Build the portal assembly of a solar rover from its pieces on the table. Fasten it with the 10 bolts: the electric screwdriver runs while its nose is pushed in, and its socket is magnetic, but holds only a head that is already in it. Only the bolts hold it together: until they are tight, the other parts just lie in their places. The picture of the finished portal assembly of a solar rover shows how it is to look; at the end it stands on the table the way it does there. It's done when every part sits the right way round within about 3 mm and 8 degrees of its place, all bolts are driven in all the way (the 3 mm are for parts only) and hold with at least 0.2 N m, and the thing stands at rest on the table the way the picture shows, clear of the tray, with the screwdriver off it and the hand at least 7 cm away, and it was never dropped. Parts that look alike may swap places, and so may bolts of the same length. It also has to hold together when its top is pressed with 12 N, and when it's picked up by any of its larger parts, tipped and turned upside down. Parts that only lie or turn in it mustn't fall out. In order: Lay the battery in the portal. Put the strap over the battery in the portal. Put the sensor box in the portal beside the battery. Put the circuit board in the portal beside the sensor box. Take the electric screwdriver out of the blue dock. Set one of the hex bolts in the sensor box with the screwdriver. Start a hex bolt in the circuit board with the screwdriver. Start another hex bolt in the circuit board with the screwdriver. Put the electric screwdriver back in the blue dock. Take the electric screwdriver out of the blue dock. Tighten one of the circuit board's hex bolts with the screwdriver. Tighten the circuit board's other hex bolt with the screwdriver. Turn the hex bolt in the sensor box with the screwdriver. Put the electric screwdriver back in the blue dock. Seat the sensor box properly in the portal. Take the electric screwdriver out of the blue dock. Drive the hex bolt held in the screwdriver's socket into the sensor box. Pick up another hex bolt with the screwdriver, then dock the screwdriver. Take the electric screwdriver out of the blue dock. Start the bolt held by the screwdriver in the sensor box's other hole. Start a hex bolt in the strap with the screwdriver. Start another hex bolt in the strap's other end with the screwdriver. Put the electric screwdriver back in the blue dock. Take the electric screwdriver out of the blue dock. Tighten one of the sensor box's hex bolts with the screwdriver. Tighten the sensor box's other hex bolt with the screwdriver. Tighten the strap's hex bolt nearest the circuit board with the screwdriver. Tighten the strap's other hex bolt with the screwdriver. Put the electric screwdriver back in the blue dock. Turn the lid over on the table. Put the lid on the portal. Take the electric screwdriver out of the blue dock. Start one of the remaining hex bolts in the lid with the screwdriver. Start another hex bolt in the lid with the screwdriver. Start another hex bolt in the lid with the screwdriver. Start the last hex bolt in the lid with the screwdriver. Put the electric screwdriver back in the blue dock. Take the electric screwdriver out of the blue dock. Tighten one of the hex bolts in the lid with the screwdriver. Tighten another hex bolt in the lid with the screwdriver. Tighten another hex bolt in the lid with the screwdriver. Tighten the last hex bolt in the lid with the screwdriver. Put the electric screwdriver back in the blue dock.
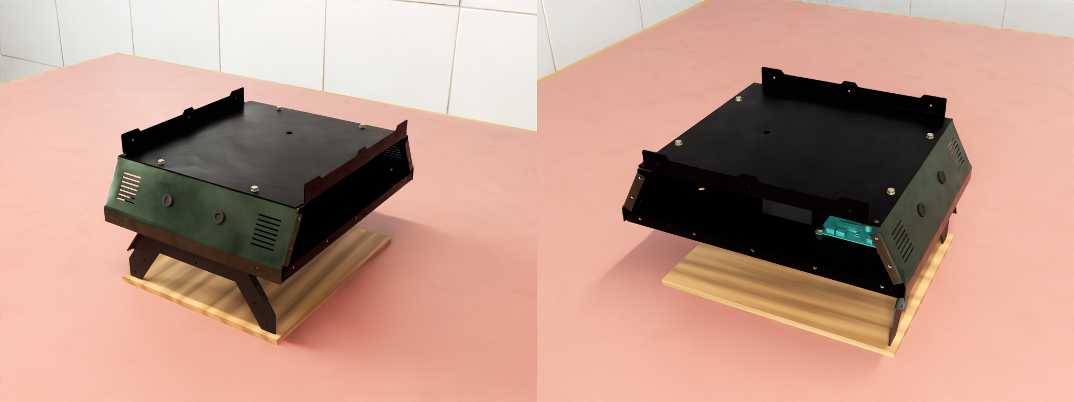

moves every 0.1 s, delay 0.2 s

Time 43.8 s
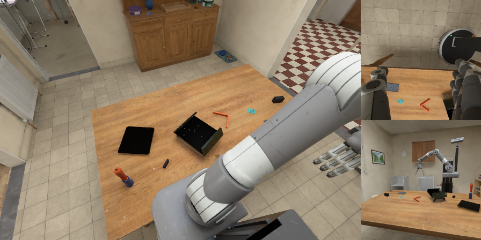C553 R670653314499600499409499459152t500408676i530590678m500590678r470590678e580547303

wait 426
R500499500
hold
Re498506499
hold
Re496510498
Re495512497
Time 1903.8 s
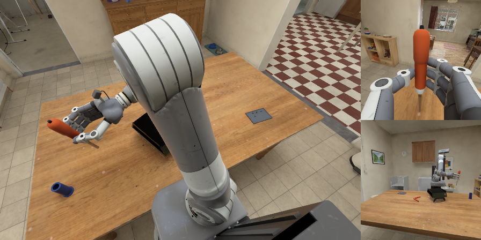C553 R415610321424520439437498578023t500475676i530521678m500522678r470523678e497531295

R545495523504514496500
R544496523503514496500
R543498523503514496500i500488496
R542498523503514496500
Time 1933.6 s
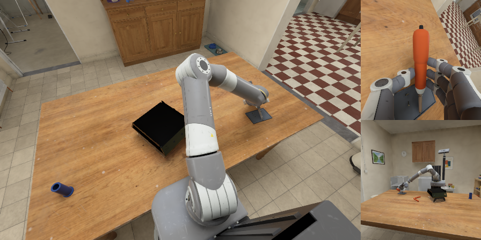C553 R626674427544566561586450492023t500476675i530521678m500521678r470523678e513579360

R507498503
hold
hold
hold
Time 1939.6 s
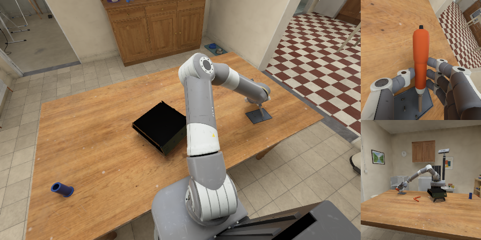C553 R629672429544566561586450492023t500476675i530521678m500521678r470523678e516579360

R492504494
R497505494501501498500
R501503493
R501502494
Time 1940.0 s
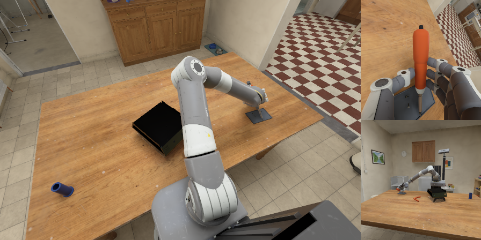C553 R626674427548562562584446489023t500475675i530521678m500521678r470523678e509582361

R502502496
R502502496
hold
hold
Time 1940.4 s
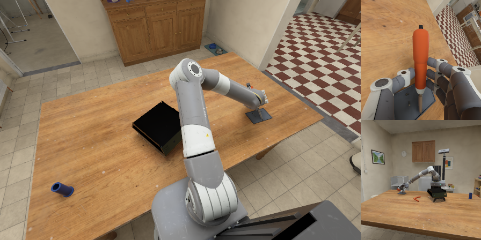C553 R626675425549561562583445489023t500476675i530521678m500521678r470523678e508584362

hold
R501500499
R500498502
R500495505
R501492509e506491497
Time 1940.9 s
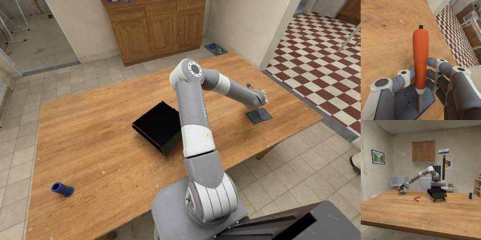C553 R626675425549561562583445489023t500476675i530521678m500521678r470523678e508584362

R504493509
R508496505
R507497503
hold
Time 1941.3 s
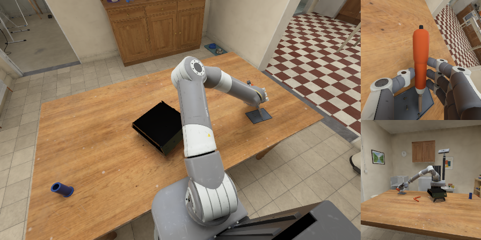C553 R627673428549562562583445489023t500475675i530521678m500521678r470523678e510582361

hold
R499499500
hold
hold
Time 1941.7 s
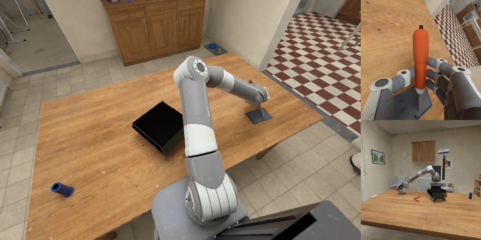C553 R629672429549562562583446489023t500475675i530521678m500521678r470523678e512582361

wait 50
R499500499499499502500
R498500499498498504500
R497500498497498506500
R496501496496497508500
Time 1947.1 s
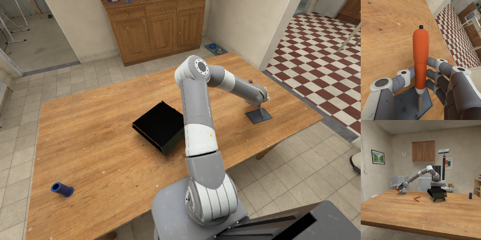C553 R628673429547563562584447490023t500475675i530521678m500521678r470523678e513581361

R497501496497497507500
R499502496498498505500
R500503495499499503500
R502502494
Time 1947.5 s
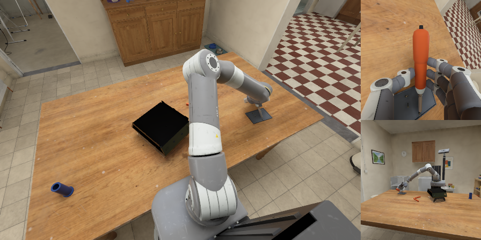C553 R627674428538570560589455496023t500476675i530521678m500521678r470523678e519574358

R502502493
R501502494
Rm500486495
hold
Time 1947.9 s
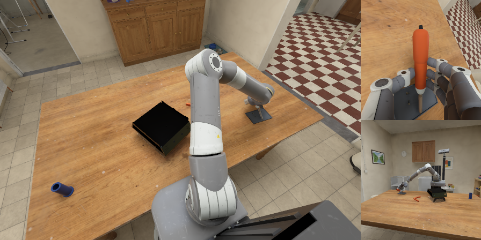C553 R627675426537571560590457496023t500476675i530521678m500521678r470523678e522574358

hold
hold
R501498499
R500495501
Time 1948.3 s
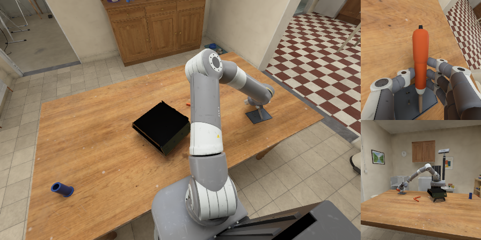C553 R627675426537571560590457497023t500476675i530521678m500521678r470523678e522574358

R501493505
R501492509
R504494508
R508497506
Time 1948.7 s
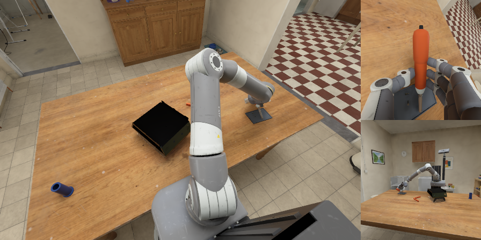C553 R628673428537571560590457496023t500476675i530521678m500521678r470523678e522573358

R508498503
R503499501
hold
hold
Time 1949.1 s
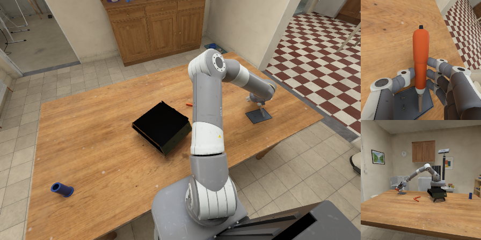C553 R630673430537571560590457496023t500476675i530521678m500521678r470523678e524574358

hold
hold
hold
hold
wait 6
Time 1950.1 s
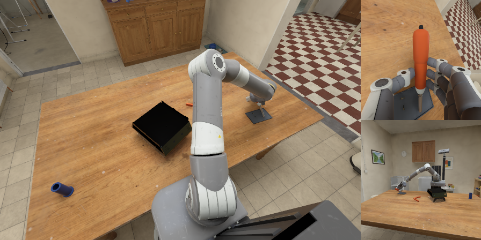C553 R630673430537571560590457496023t500476675i530521678m500521678r470523678e524574358

hold
hold
hold
hold
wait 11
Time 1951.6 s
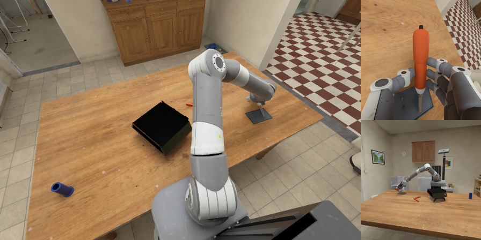C553 R630672430537571560590457496023t500476675i530521678m500521678r470523678e524574358

hold
hold
hold
hold
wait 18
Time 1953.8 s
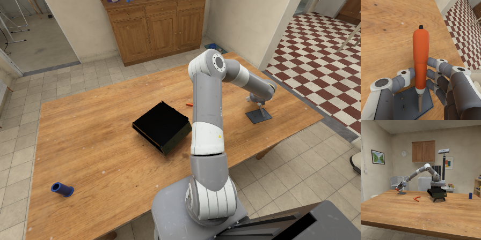C553 R630672430537571560590457496023t500476675i530521678m500521678r470523678e524574358

hold
hold
hold
hold
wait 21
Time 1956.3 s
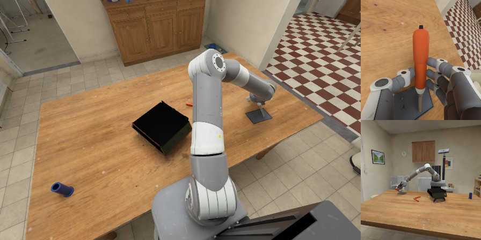C553 R630672430537571560590457496023t500476675i530521678m500521678r470523678e524574358

hold
hold
hold
hold
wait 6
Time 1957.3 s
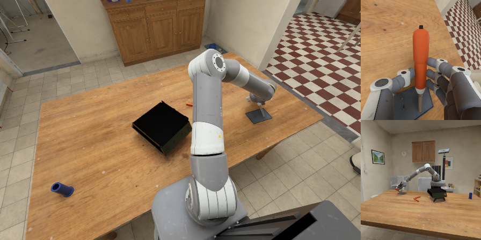C553 R630672430537571560590457496023t500476675i530521678m500521678r470523678e524574358

hold
hold
Ri500487495
hold
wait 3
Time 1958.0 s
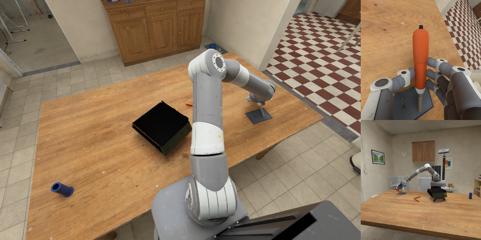C553 R630672430537571560590457496023t500475675i530520678m500521678r470523678e524574358

hold
hold
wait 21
Ri500488496
hold
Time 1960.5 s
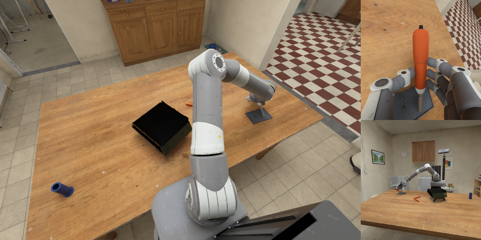C553 R630672430537571560590457496023t500475675i530520678m500521678r470523678e524574358

hold
hold
hold
hold
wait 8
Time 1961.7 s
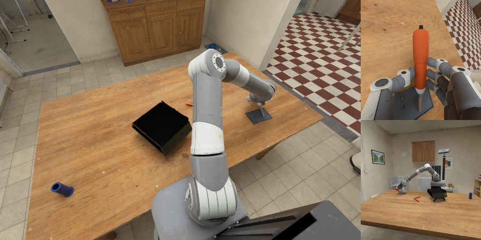C553 R630672430537571560590457496023t500475675i530521678m500521678r470523678e524574358

hold
hold
hold
hold
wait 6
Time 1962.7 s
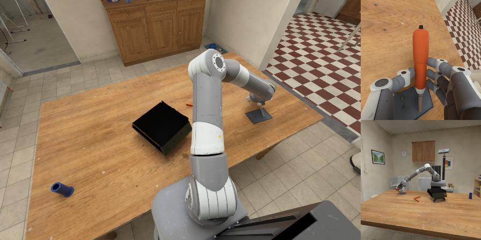C553 R630672430537571560590457496023t500475675i530521678m500521678r470523678e524574358

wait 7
Rr500487496
hold
hold
hold
hold
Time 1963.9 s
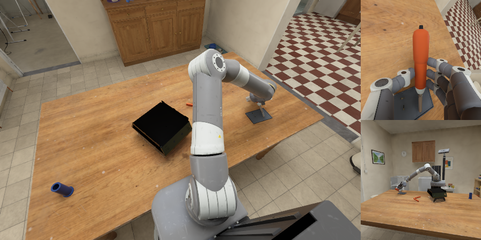C553 R630672430537571560590457496023t500475675i530521678m500521678r470523678e524574358

hold
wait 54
R499492500
R499483499
R494475497501498501500
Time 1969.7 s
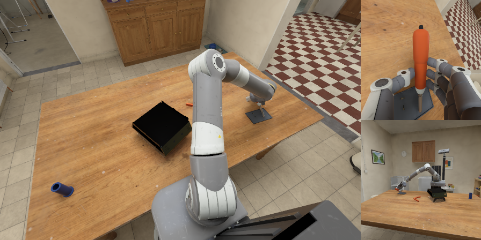C553 R630672430537571560590457496023t500475675i530521678m500521678r470523678e524574358

R487471495502494501500
R476471493504490502500
R465474492506486504500
R461477492506483504500
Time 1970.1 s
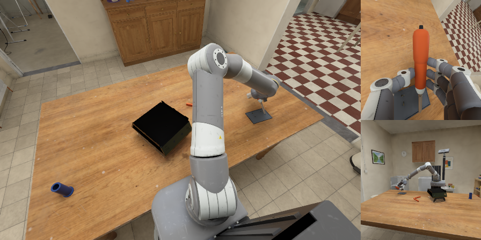C553 R627663429534570562590457499023t500475675i530521678m500521678r470523678e523566353

R461478493506483504500
R461478492506483505500
R462478491506483506500
R462480490506483506500
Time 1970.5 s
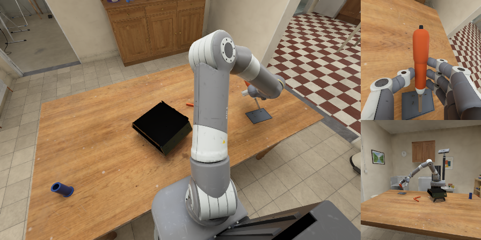C553 R611652426515565574591461517023t500475675i530521678m500521678r470523678e523553343

R461483490505483506500
R460486491505482507500
R460487491505482507500
R459487491504483507500
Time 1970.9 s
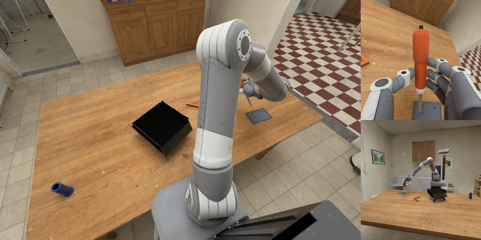C553 R593644422490559580587466536023t500475675i530521678m500521678r470523678e527544332

R457486491503483507500
R458486492503482508500
R460486493503482508500
R461488494502483508500
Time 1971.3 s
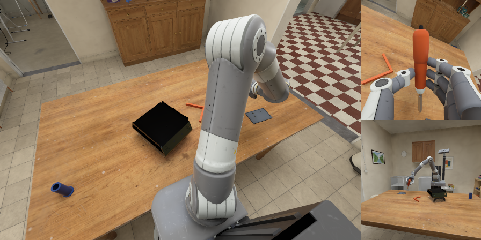C553 R574638418465551578578470555023t500475675i530521678m500521678r470523678e531540326

R460489494502483508500
R460490494501482508500e504505506
R460489494501482509500
R459489494500483509500
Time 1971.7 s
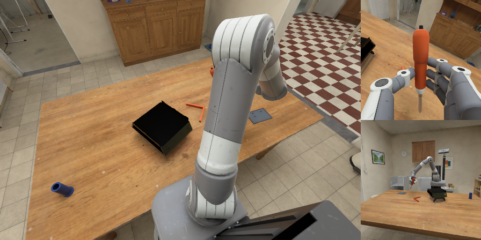C553 R556632415441543568565476572023t500475675i530521678m500521678r470523678e534539325

R459488493500483508500
R459488493500482508500
R460489493499482508500
R459490493498483508500
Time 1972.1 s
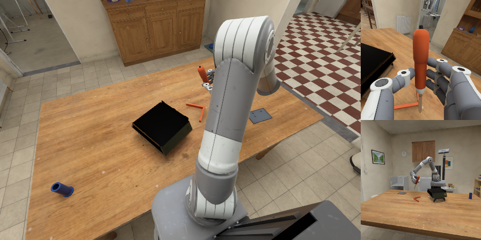C553 R537627412421535550547482587022t500476675i530521678m500521678r470523678e534540326

R456490494498483508500
R455490494497483508500
R457491494497483508500
R460491494497483508500
